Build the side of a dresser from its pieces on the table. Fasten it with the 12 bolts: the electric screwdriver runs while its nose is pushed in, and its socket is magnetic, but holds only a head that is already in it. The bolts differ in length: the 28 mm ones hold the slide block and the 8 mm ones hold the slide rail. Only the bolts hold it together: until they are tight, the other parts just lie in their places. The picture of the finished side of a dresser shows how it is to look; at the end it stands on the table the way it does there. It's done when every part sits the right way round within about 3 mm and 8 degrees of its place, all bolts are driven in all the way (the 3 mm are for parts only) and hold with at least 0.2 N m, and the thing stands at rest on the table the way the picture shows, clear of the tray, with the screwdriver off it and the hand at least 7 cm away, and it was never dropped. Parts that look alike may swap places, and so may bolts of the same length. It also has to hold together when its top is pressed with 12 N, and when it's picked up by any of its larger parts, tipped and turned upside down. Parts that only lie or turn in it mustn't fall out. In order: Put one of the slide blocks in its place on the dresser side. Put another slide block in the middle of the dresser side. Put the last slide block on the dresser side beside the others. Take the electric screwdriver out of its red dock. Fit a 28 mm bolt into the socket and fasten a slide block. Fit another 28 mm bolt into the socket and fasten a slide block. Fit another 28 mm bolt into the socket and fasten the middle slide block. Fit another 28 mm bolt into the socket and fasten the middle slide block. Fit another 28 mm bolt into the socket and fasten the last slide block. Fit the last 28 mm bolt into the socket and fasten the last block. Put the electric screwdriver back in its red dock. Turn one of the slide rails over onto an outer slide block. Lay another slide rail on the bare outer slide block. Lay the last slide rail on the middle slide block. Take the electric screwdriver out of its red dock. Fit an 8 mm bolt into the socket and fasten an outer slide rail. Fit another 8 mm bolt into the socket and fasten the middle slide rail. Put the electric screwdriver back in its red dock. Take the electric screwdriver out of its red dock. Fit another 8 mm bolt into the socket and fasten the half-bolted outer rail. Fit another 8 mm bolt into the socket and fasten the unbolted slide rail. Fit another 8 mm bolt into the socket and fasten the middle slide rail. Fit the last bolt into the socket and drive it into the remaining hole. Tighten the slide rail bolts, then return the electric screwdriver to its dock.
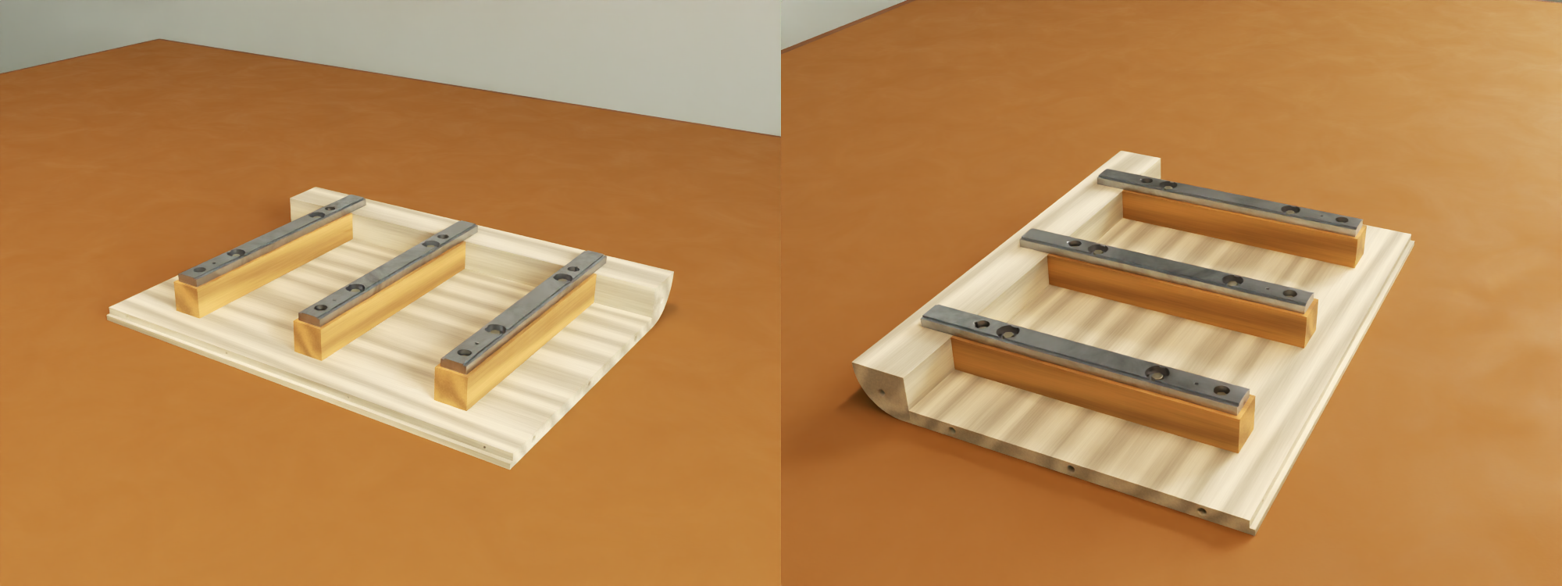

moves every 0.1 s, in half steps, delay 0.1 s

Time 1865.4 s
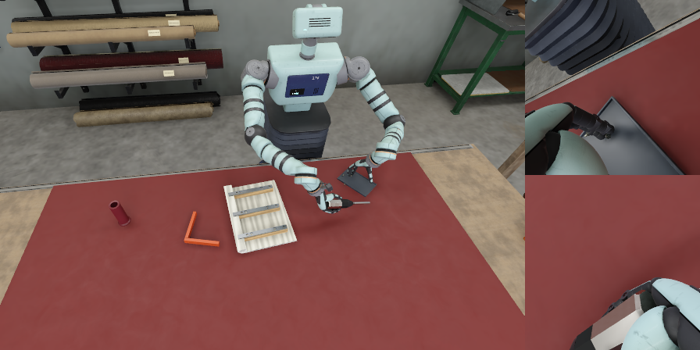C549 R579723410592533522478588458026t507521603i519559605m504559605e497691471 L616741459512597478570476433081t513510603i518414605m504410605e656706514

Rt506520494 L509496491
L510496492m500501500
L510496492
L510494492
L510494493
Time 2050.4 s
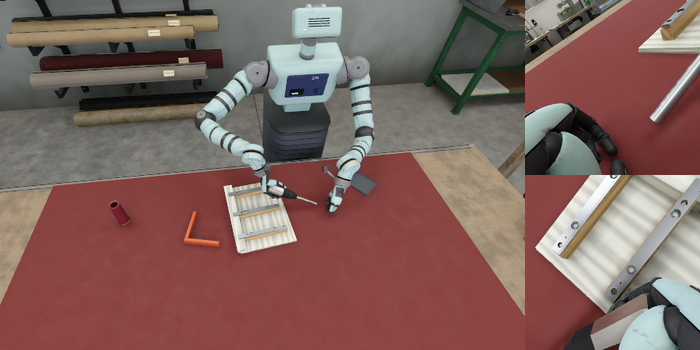C549 R522725426590544495457585471026t512519604i518559605m503557605e443686491 L573746422473596502507500600003t515472590i515449592m505463561e625719507

R462472502e483490512 L523452508t500500501i500501500m500500501
R477480503 L532446508t500499500
R489490504 L531450510i500501500
L525462509
L516476507
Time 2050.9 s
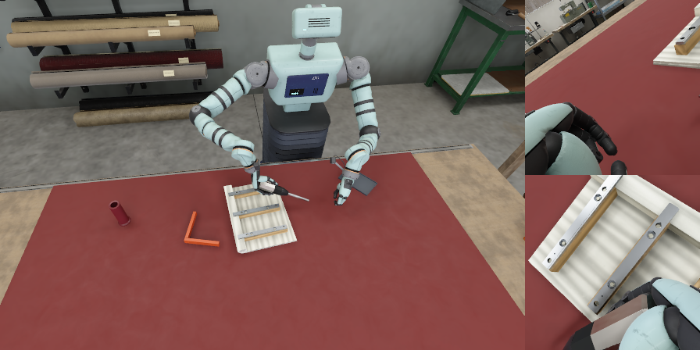C549 R516722426590544495457586471026t512519604i518559605m503557605e439684493 L579735423473596502507500600003t515472591i515449592m505463562e630717507

hold
L503494503
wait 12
Rt502523493
hold
hold
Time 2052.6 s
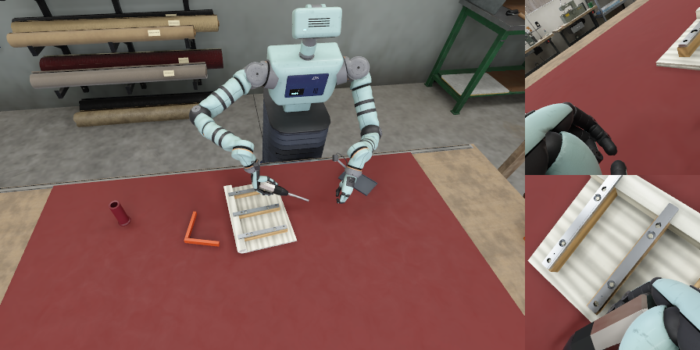C549 R516722426590544495457586471026t512519604i518559605m503557605e439684493 L581733423473596502507500600002t515472590i515449592m505463562e631716506

hold
hold
hold
hold
hold
hold
hold
hold
hold
hold
hold
hold
hold
hold
hold
hold
hold
hold
hold
hold
hold
hold
hold
hold
hold
hold
hold
hold
hold
hold
Rt503523493
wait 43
L503496503500502500500
L505494504499508497500
L506492505499516497500
L511488509499524497500
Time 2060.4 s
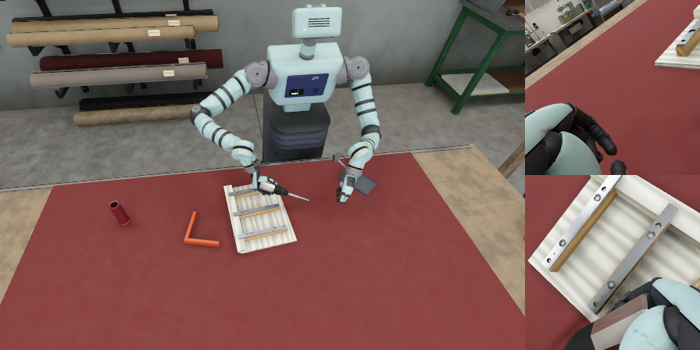C549 R516722426590544495457586471026t511519604i518559605m503557605e439684493 L581733424474596503510500600002t515472590i515449592m505463562e632716506

L514486513498530495500
L515484516498532495500
L517484516498534495500
L516486514498536495500
L516486514498536495500
